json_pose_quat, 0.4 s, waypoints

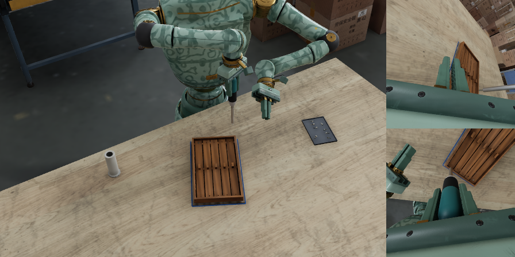R 509 -18 289, 1 1 -100, 58 -82 0, 31. L 515 116 131, 88 -30 -37, -2 -80 59, 6. Base. Camera 1769 -415 1374, -71 14 -69, 24 97 -5
{"right": {"position": [0.509, -0.018, 0.289], "rotation": [0.003, -0.953, -0.303, -0.004], "gripper": 0.031}, "left": {"position": [0.515, 0.116, 0.131], "rotation": [0.274, 0.814, 0.151, 0.489], "gripper": 0.006}, "base": [0.000, 0.000, 0.000]}

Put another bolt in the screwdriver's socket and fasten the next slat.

{"right": {"position": [0.490, -0.085, 0.245], "rotation": [0.003, -0.953, -0.302, 0.000], "gripper": 0.000}, "left": {"position": [0.529, 0.162, 0.119], "rotation": [0.365, 0.752, 0.456, 0.304], "gripper": 0.008}}
